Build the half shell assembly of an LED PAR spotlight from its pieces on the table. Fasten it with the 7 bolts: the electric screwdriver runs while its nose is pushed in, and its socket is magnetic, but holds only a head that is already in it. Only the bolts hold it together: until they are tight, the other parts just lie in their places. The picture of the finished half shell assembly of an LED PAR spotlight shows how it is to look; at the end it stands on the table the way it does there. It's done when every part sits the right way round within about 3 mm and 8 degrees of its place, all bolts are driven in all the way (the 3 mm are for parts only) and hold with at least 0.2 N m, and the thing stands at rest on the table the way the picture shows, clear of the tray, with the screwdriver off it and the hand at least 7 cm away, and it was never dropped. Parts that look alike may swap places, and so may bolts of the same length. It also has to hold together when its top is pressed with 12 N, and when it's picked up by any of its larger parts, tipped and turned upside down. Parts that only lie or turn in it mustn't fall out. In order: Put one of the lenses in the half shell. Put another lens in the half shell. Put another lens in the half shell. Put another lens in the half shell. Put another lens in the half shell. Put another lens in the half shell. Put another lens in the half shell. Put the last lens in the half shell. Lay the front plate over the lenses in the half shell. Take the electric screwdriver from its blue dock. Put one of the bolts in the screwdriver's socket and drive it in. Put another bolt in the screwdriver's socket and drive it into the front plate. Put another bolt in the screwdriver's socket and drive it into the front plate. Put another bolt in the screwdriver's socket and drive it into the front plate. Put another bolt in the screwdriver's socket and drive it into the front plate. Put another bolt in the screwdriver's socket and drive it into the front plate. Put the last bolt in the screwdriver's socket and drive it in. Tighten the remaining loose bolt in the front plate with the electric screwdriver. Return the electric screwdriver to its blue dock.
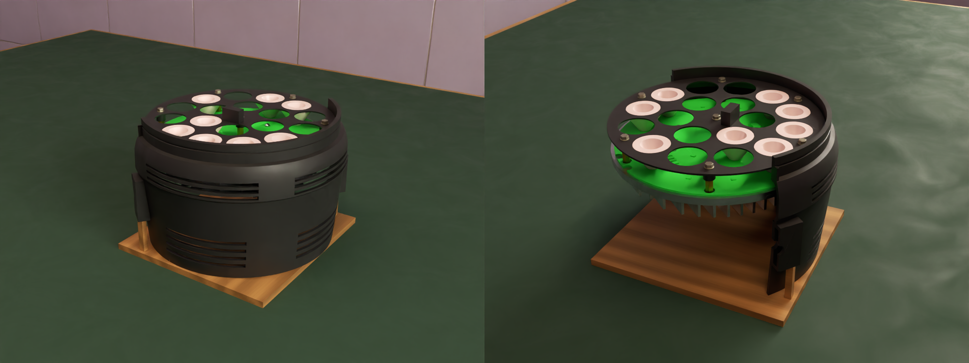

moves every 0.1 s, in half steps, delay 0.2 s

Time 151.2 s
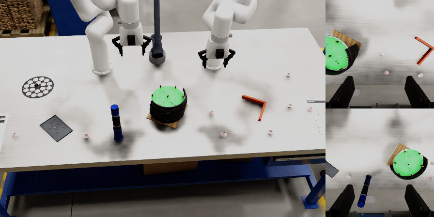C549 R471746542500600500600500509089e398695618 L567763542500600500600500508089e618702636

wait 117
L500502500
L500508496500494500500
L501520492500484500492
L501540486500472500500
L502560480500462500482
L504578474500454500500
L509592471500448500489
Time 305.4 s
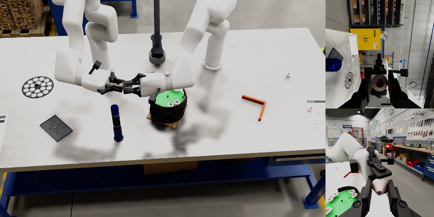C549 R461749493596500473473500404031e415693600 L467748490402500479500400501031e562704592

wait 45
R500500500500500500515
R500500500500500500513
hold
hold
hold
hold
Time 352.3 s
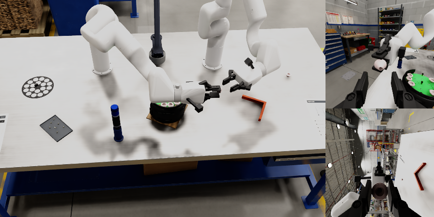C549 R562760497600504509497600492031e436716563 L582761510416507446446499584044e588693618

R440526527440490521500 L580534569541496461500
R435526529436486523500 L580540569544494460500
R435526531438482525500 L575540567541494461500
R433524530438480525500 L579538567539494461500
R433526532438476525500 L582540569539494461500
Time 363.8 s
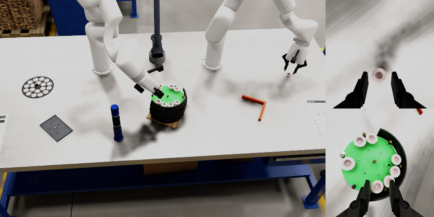C549 R500792524554584509557472422036e424693602 L689822601479592468416500554044e617702618

L500516498
L498510500
L500504500
hold
hold
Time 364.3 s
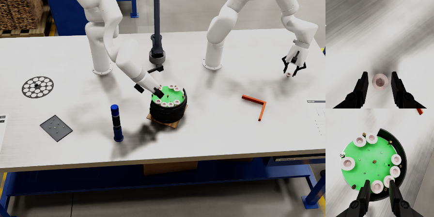C549 R500792524554584509557472422036e424693602 L689826601476589462415500553044e621704618

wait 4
L498500498
hold
hold
L500500500500502500471
hold
hold
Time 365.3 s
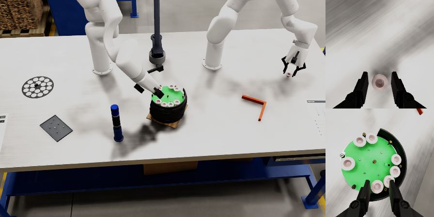C549 R500792524554584509557472422036e424693602 L689826600476589462415500553044e621704618

hold
hold
hold
hold
hold
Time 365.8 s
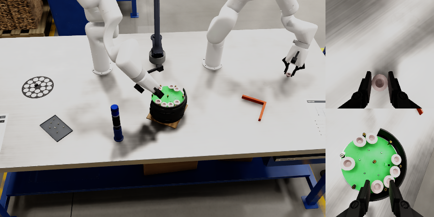C549 R500792524554584509557472422036e424693602 L689826600475589462416500554031e621704618

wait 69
R500496500 L500498500
R498488500 L500492500
R492480499502502500500 L500482498
R480476500506510502500 L500468496500498498500
R463478505512518505500 L497460490504494498500
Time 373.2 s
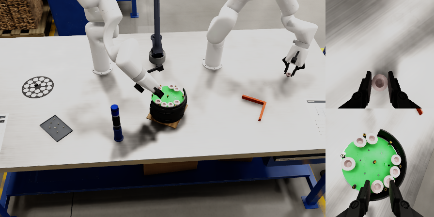C549 R500790524554584509557472422036e424693603 L689825600475589462416500554031e620704618

R445484509515528509500 L494452477512488497500
R425496514521536512503 L485454459520480496500
R408506518525544514503 L479458440529470492500
R398516518527548516503 L470468427533464493500
R392516519527552518503 L457472410531460493500
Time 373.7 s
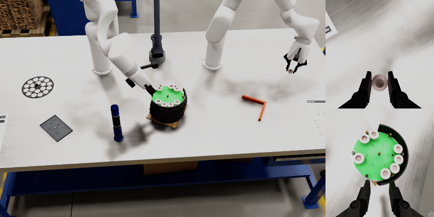C549 R486786526550586508538487408036e422692614 L687814594482593469410498544031e608697619

R390516519525550516495 L452474406527460492500
R392516517521548514500 L443480409523462494500
R392518519521548514493 L439480415518466496500
R390514521521548516500 L433482418514466495500
R396512523519546516500 L430482426510468497500
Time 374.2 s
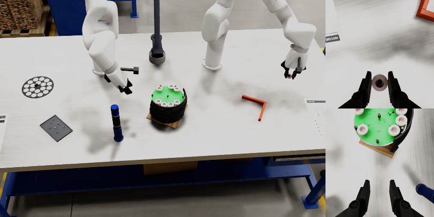C549 R458791531542591506494510401032e421693625 L675807572495599488400496509031e595694619

R396514523517546513500 L426480428508470499500
R398516523517544513500e519506518 L424480431506472499500
R396516523515544513503 L421482433506474501500
R399514528515544513500 L417484433504474500500
R397516527513546513500 L415482433504476500500
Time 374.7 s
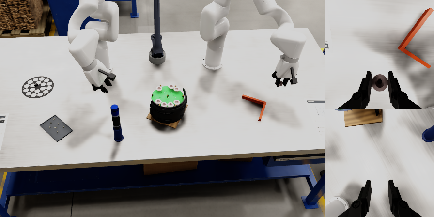C549 R431794536533594505452522415032e425694631 L656802553500600496402499482031e589693620

R397514527513544513500 L411484438504476500500
R395514529511544513494 L407482442502476500500
R393512529511544513500 L406484446502476500500
R395514531509544511500 L406484450500478500500
R397514533509546511495 L404486452500478502500
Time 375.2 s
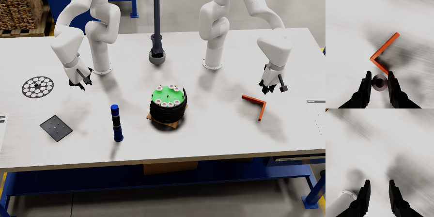C549 R404798544525597504421523444035e428695631 L633798536500600499408500461031e585692621

R398514540509546513500 L400484453500478502500
R402512542509546513500e506496476 L399484457502478500500
R400510542507548513500 L395484461500476500500
R402510538507546513500 L396486467500476500500
R402512542507548513500 L396488473500476500500
